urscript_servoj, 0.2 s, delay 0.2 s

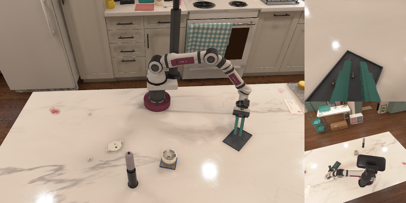R joints -74 69 70 -88 82 -69, 326 408 52, 79 -29 -53, -34 -94 1, 14. Camera 1133 -48 964, -77 1 -64, 3 100 -2
servoj([-1.2986, 1.1978, 1.2210, -1.5362, 1.4335, -1.1995])
rq_move(210)

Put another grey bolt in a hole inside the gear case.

servoj([-1.3415, 1.3413, 1.1098, -1.7139, 1.6172, -1.1892])
